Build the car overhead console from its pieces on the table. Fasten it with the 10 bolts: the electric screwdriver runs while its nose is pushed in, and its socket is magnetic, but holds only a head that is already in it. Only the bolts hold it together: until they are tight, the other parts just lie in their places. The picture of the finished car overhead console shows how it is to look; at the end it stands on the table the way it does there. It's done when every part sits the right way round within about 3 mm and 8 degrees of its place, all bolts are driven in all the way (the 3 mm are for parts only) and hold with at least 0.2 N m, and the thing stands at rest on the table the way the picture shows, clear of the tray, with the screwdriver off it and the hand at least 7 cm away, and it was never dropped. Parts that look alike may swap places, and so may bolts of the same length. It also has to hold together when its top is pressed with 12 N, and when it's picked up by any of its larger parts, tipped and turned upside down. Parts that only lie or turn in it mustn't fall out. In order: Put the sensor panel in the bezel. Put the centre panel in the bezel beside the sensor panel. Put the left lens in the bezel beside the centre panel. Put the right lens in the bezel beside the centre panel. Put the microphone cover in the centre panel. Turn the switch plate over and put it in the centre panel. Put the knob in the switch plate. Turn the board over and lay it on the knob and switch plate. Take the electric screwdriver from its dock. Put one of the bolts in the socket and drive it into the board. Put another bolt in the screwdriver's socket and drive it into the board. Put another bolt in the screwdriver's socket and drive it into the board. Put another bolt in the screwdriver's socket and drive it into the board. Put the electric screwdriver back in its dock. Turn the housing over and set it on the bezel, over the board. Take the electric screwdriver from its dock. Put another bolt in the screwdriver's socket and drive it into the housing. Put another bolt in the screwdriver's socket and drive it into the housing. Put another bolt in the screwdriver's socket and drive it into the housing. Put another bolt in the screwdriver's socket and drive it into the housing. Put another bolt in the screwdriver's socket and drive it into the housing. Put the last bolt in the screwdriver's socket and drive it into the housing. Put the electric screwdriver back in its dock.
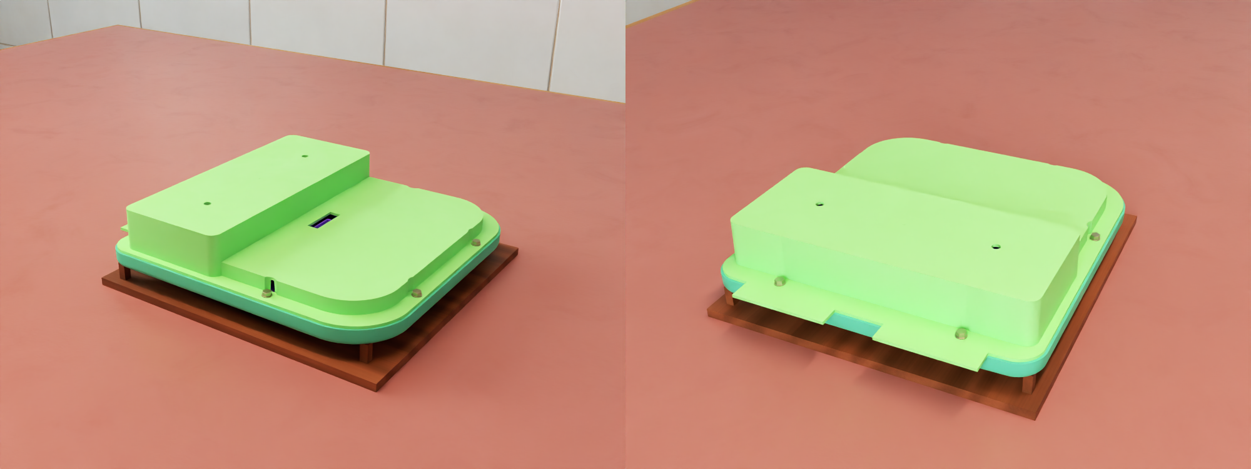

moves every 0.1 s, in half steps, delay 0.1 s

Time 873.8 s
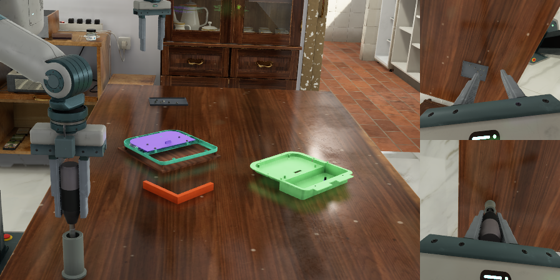C520 R439633507500600500600500502035e368536546 L450608797499600499414499448060e402540868

R496536501
R499530502500498500515
R499518502
hold
hold
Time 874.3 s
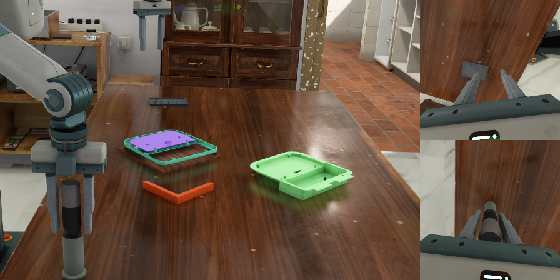C520 R439641507500600500600500503050e371539547 L450608797499600499414499448060e402540868

hold
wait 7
R498482501
R498462501
R500428500
R501400504
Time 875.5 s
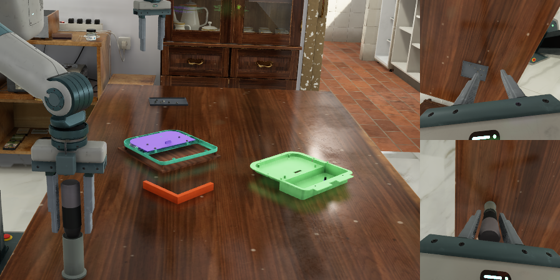C520 R439639507500600500600500503050e371538547 L450608797499600499414499448060e402540868

R501380502
R500372500
R496386501
R493408504
R493442504
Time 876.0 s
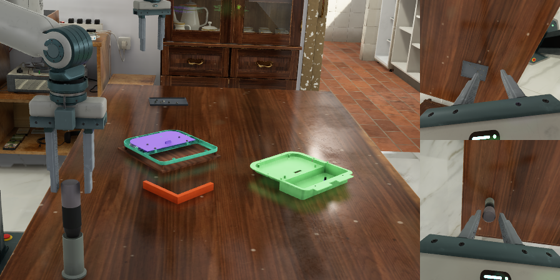C520 R440617507500600500600500503050e365532546 L450608797499600499414499448060e402540868

R495470504
R497488503
hold
hold
hold
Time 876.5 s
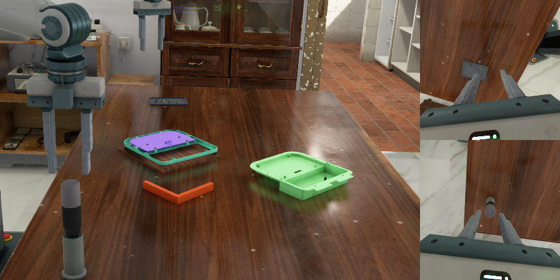C520 R439609507500600500600500503050e364531546 L450608797499600499414499448060e402540868

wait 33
R505500511500502500500
R518504528500506500500
R538510554500510500503
R557516578500516500500
R571522597500518500497
R576526608500520500500
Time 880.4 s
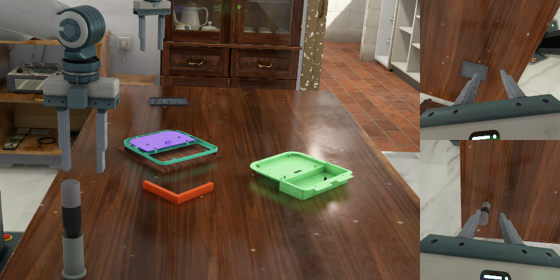C520 R446612516500600500600500496052e366532546 L450608797499600499414499448060e402540868

R576528610500522500500
R578528609499522498500
R578530609499522498500
R577530613499520498500
R577530613500520500503
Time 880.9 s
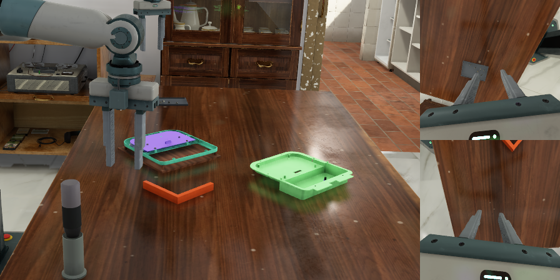C520 R462618538500600500598500481048e376539547 L450608797499600499414499448060e402540868

R577528611500520500500
R576526608502520499495
R575524606500522500500
R576524608499522498500e587538536
R579522611499522498500
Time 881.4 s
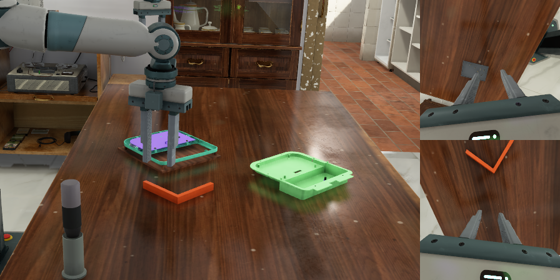C520 R478624561499600500594501466046e392548552 L450608797499600499414499448060e402540868

R579522613499520498500
R580522615502520499500
R579524613500520500500
R580526608500520500500
R580528607499522498500
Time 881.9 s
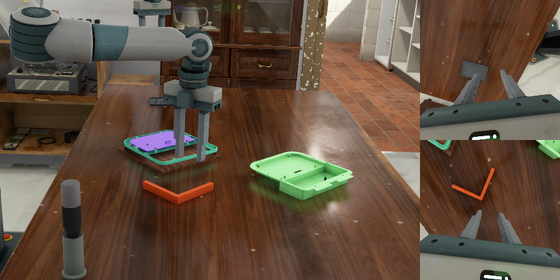C520 R494630584499600500588501453046e410556562 L450608798499600499414499448060e402540868

R580530608499522498500
R579530611499522498500
R579530611499520498500
R576532610499520498500
R576534608499520498500
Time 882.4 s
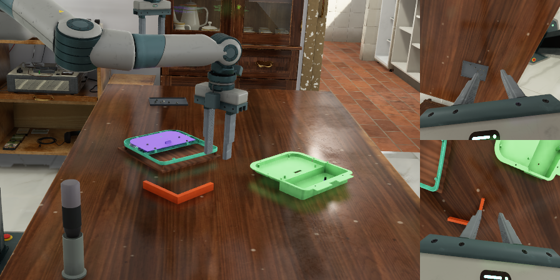C520 R511636607499600500580501440046e429564578 L450608798499600499414499448060e402540868

R575532606499520498500
R577528603499520498500
R570522593499518498500
R557518578499516498500
R539510551
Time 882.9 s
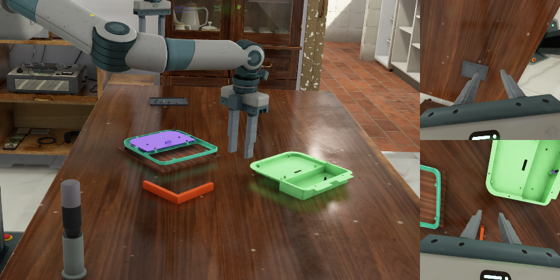C520 R527643628499600500570501429046e445568600 L450608798499600499414499448060e402540868

R520504528499506498500
hold
hold
hold
hold
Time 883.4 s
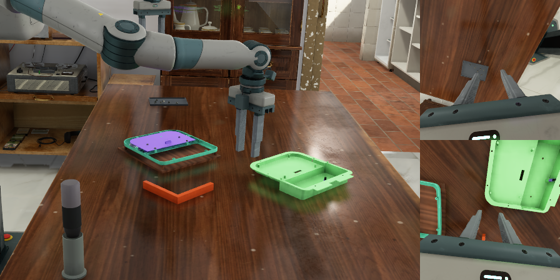C520 R530644633500600500567500426046e450568608 L450608798499600499414499448060e402540868

hold
B504500500
B512499500
B522499501
R504504499 B532499501
B540498501
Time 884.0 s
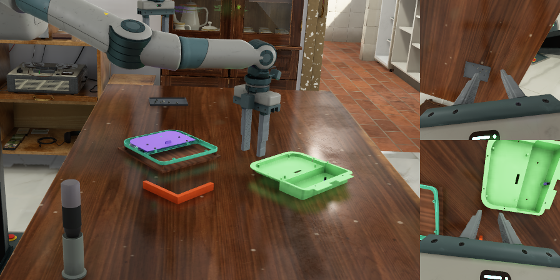C520 R536644634500600500568500426046e454568608 L455608798500600499415499448060e406540868

B547498501
B550498501
B552498501
B551497501
B549497501
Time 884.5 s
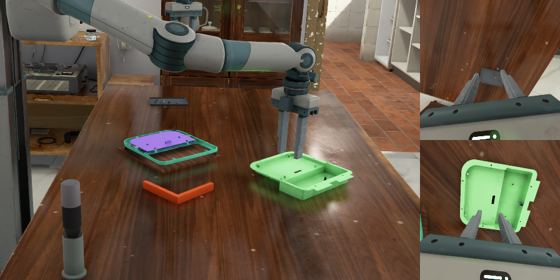C520 R562644635500600500568500427046e478568609 L481609798499600499415499448060e429540869

B544498501
B537499501
B528499501
B518499501
B509500500
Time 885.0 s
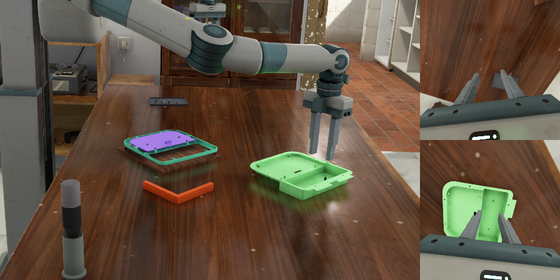C520 R582645635499600500568500427046e500568609 L500609799499600499415499447060e450540869

hold
hold
hold
hold
hold
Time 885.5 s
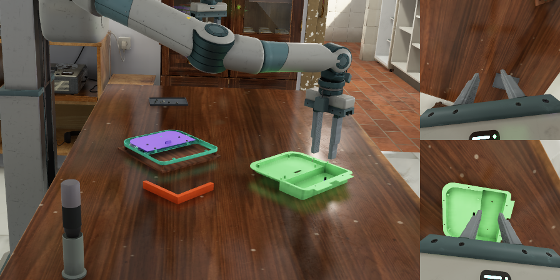C520 R583644635500600500568500427046e502568609 L501608799500600499415499447060e452540869

hold
hold
hold
hold
hold
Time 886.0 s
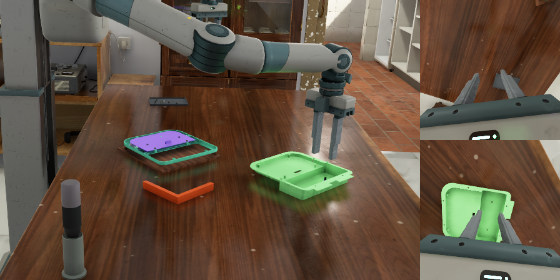C520 R583644635500600500568500427046e502568609 L501608799499600499415499447060e452540869

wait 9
R496506495
R495518491
R494530485
R492532486500502500500
R494526487
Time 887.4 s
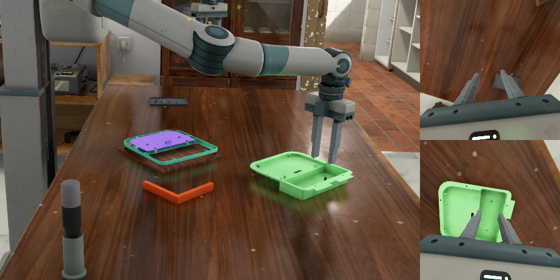C520 R583648634499600500568500427046e502569609 L501608799499600499415499447060e452540869

R496516493
hold
R496502499
hold
hold
hold
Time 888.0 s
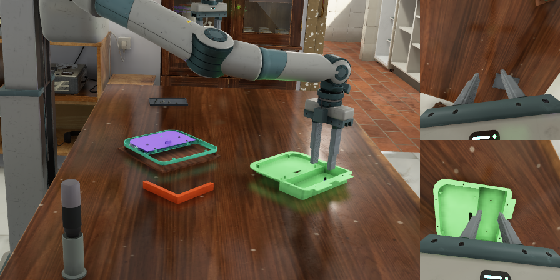C520 R582651633500600500568500426046e501571609 L501608799499600499415499447060e452540869

R496498499
hold
hold
R498498499
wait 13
R498500499
R496510501
R496520501
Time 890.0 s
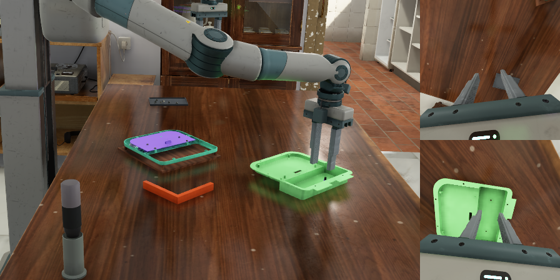C520 R582651632500600500568500426046e501571609 L501608799499600499415499447060e452540869

R496528501499500498500
R498530499
R498530499
R498530499
R498528501
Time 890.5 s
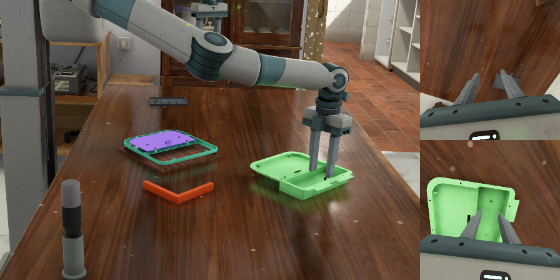C520 R582657632500600500567500426046e501573610 L501608799499600499415499447060e452540869

R498526501
R498520499
R498512499
R498506499
R496502501500500500524
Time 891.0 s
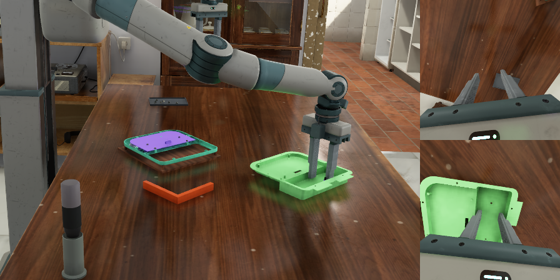C520 R582662633500600500567500426046e501575613 L501608799499600499415499447060e452540869

hold
hold
hold
hold
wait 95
R498496499 L499498498500500500508
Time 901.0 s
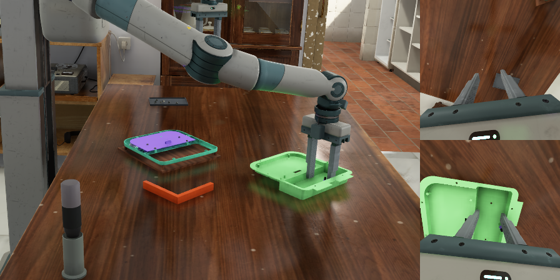C520 R582662633500600500567500426059e501576613 L501608799499600499415499447060e452540869

R498482499 L504500484491502498500
R496462501 L513504465478506496517
R490434515508496498500 L525506433459514493500
R479414537520490497500 L535508403442520491515
R463416568534482495500 L546510381428524489500
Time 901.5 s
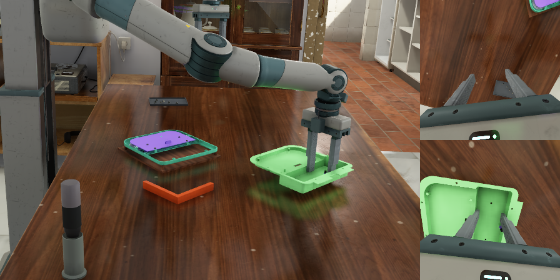C520 R581656634501600501568500427059e500574610 L504609792501599485413494452098e451541870

R448426597547476491500 L551510370420524487500
R435438616557472490500 L554508365417524484500
R428440622561468489500 L553504363416522482500e510572483
R428440622563468489500 L552502365415520478500
R430442619563468489500 L555502368414516476500
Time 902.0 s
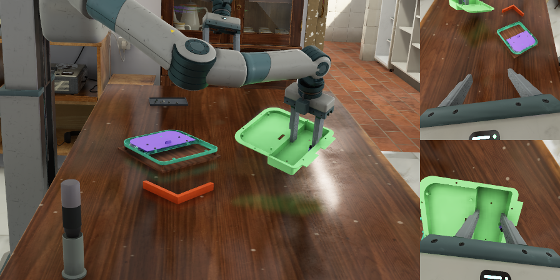C520 R570642654504593535581518444059e491575596 L515611765502576435405482476100e451552868

R430442619563470487500 L554504373413514472500
R428438620562472485500 L555502379415510472500
R428434620563474480500 L553500385417508471500
R429432617562476478500 L551498392420506473500
R430430613563480474500 L537496402433504477500
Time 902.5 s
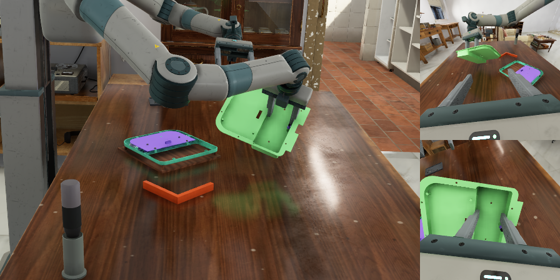C520 R556630679502570572592526472059e480585590 L526612740503526404400492495100e455578857

R431428611563484472500 L524496414454502484500
R433426610563486472500e443588535 L512494430475500491500
R434424612563486472500 L505494443
R433426610562486470500 L501496460
R432430604560486471500 L501500475
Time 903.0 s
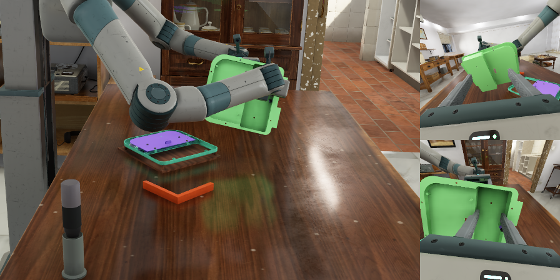C520 R542616702502532595599515493059e469601593 L531611725503500400400500497100e457600839

R439440586553490475500 L501500489500500500500
R450452566542492480500
R468470540528496488500
R483484521 L498500499
R493492506506498498500
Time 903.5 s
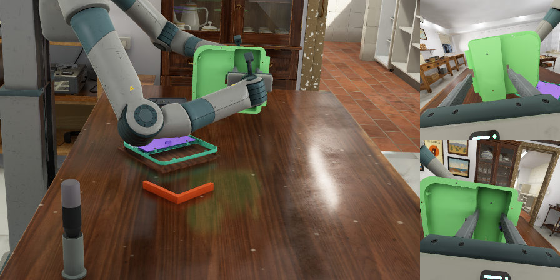C520 R531605717498501600600500502059e460616606 L532612723503500400400500497100e459601837

hold
R498498501
hold
hold
hold
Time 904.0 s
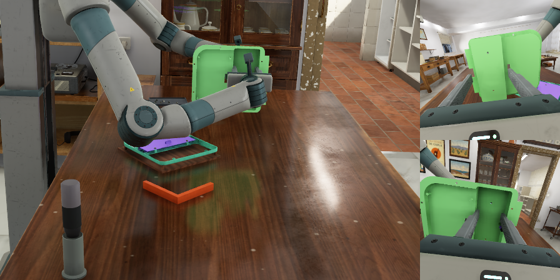C520 R531605717497499600600500503059e460617608 L532612722503500400400500497100e459601836

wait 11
L498498499
L499496488
L497496476502500499500
L497496466
L496498464
L498500471
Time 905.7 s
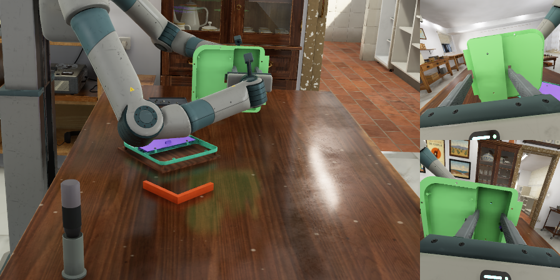C520 R531605717497499600600500503059e460617608 L532612719502500400400500498100e460601835

L497500482
L497500490
L498498494
hold
hold
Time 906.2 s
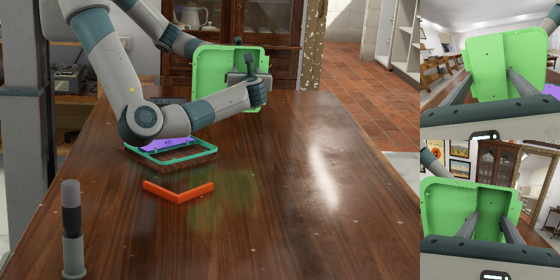C520 R531605717497499600600500503059e460617608 L531612715503501400400500497100e461602833

hold
L498498501500500500492
hold
L498498501500500500492
hold
L498498501500500500492
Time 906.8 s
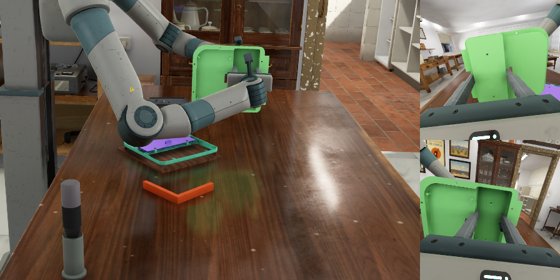C520 R531605717497499600600500503059e460617608 L532612715502501400400500498086e461602833

hold
hold
hold
L498498501500500500492
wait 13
R498498499500500500490
R498498499500500500490
R498498499500500500497
